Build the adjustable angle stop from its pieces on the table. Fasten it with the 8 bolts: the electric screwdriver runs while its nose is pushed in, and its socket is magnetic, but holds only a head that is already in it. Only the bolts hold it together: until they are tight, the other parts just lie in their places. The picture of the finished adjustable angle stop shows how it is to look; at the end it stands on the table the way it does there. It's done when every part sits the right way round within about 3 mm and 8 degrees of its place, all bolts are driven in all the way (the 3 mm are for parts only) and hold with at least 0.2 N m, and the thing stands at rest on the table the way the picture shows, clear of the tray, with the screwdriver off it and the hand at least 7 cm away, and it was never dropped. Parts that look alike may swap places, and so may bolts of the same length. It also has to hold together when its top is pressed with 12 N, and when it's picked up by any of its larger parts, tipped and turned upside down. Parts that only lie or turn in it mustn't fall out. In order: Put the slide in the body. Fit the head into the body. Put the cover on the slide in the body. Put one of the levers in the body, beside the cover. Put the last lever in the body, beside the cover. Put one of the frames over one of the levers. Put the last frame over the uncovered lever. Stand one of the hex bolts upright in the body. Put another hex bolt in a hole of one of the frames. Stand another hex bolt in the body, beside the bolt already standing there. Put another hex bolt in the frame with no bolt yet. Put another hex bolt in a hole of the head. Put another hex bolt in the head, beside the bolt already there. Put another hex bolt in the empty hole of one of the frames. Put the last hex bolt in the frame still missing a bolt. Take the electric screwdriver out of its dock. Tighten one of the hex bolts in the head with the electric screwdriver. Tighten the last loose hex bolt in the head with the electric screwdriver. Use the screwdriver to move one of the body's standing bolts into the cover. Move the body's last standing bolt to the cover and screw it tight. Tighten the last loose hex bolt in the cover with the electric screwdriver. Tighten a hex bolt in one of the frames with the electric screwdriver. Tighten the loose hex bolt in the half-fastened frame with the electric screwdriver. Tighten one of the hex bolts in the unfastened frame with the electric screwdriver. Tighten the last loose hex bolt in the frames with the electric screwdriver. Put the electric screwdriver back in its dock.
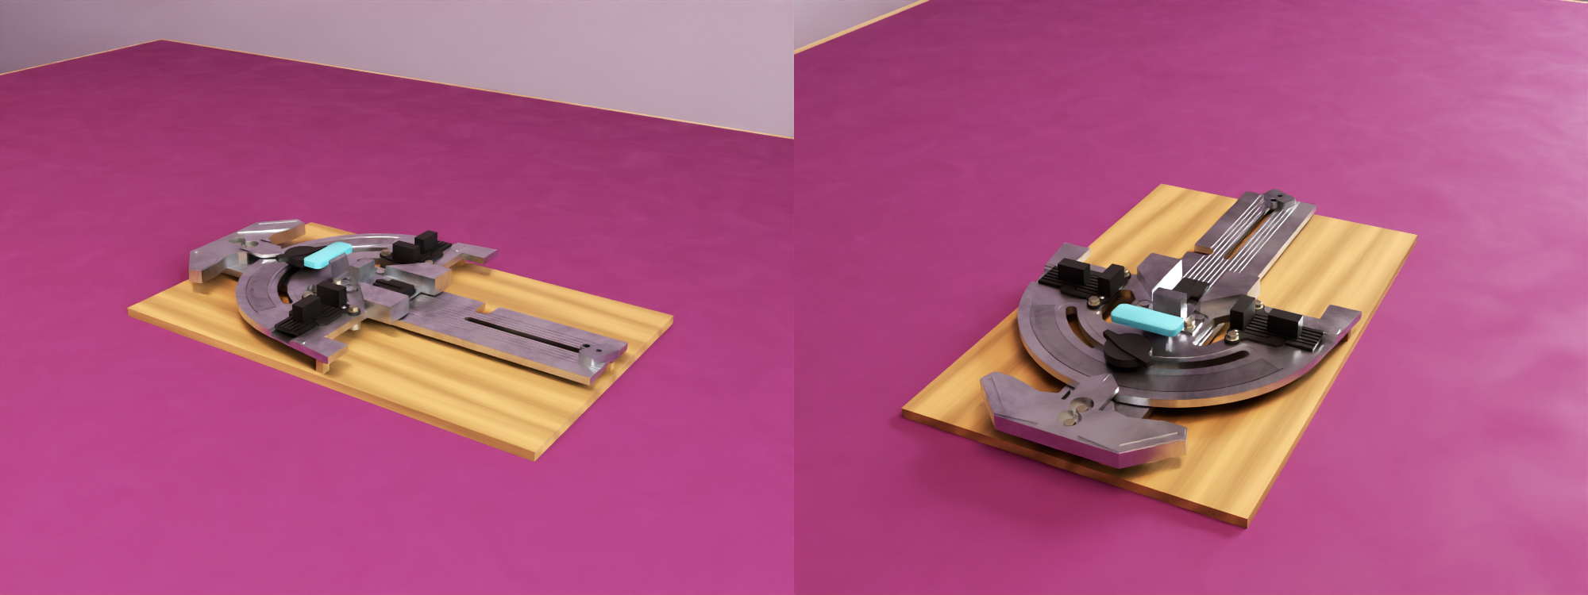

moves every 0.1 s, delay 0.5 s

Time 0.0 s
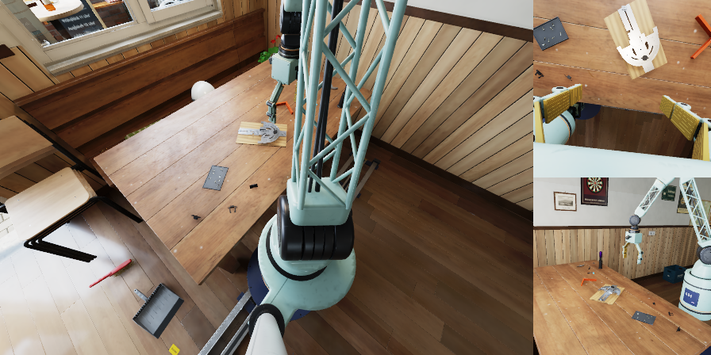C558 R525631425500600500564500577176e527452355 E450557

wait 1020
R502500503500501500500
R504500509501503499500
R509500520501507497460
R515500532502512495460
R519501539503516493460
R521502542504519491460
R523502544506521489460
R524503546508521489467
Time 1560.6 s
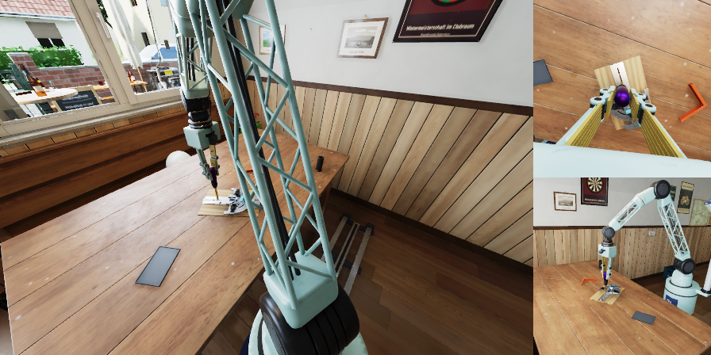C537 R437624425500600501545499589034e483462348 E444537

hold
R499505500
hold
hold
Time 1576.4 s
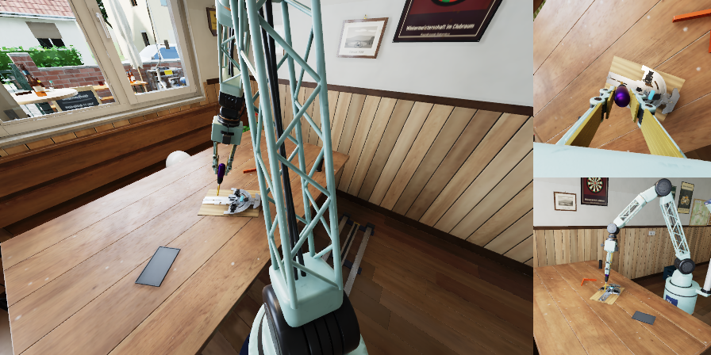C537 R451620428471596501596529503034e502457347 E444537

hold
hold
hold
R500499500500500501500
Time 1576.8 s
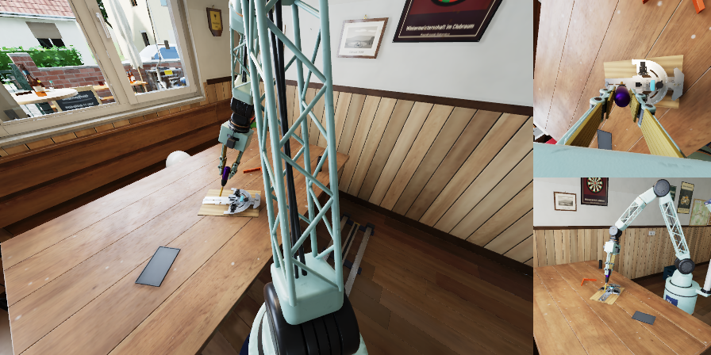C537 R455624428466594502590533472034e504458349 E444537

hold
hold
hold
hold
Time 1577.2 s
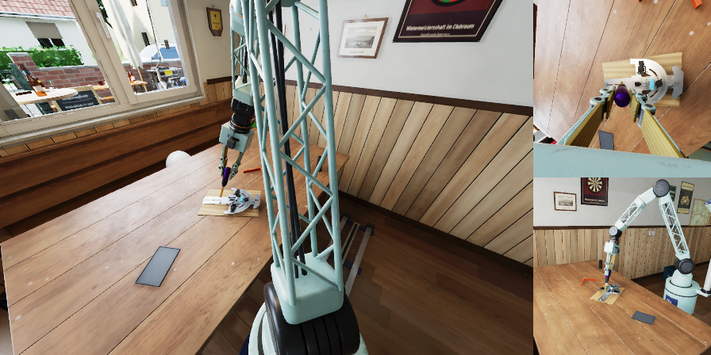C537 R455625428467594502590532472034e504458349 E444537

hold
hold
hold
hold
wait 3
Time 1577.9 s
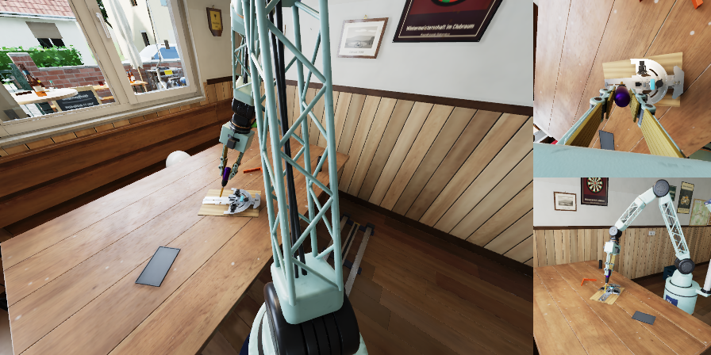C537 R455625428466594502590533472034e504458350 E444537

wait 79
R499500498
R498501495
R497502493
R497503493
R497503496
R499501498
hold
hold
hold
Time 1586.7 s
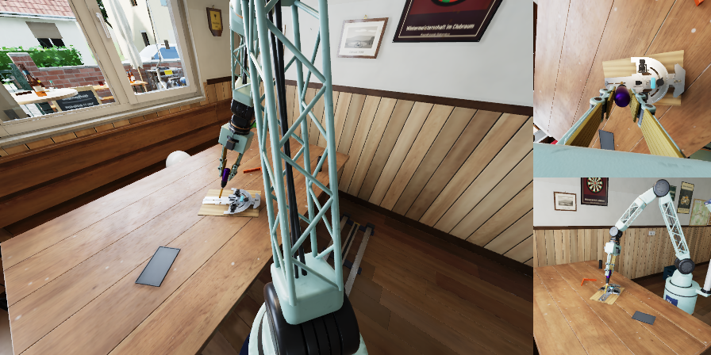C537 R454626425466594502590533472034e504458349 E444537

hold
hold
hold
hold
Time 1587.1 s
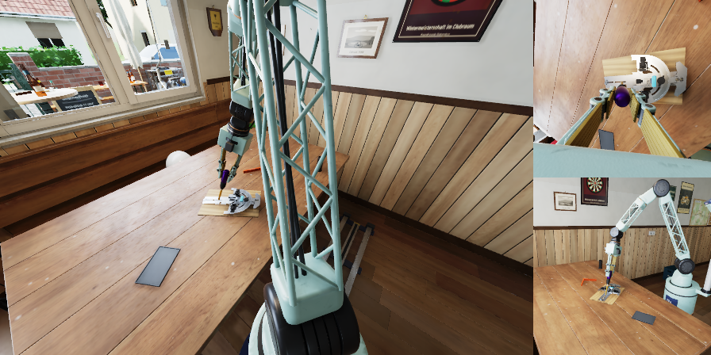C537 R453626425466594502590533472034e504458349 E444537

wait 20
R500499501
hold
hold
hold
hold
hold
hold
hold
hold
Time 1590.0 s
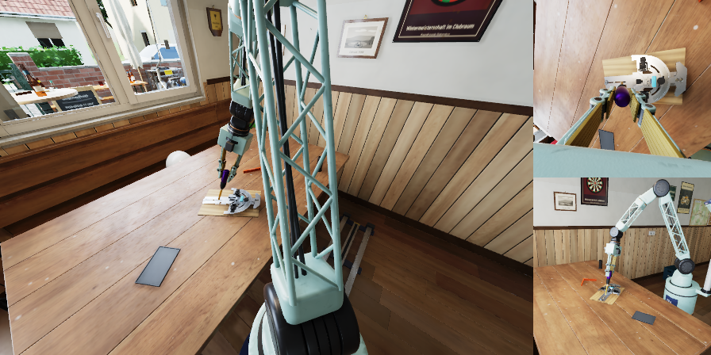C537 R454626425466594502590533472034e504458349 E444537

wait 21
R499502500
R498504500
R498505500
R499504500
R498504500
R498505500
hold
R500503500
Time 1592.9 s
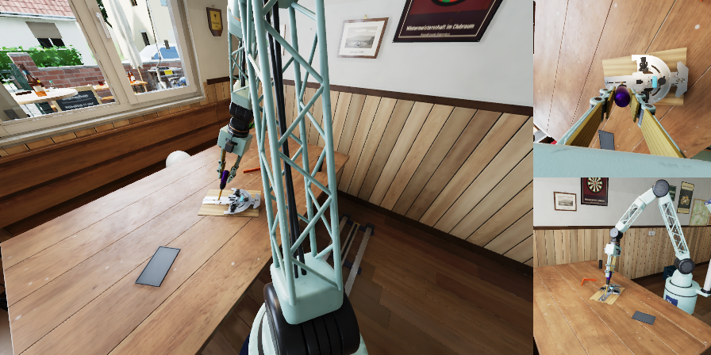C537 R453628425466594502590533472034e503459350 E444537

hold
hold
hold
hold
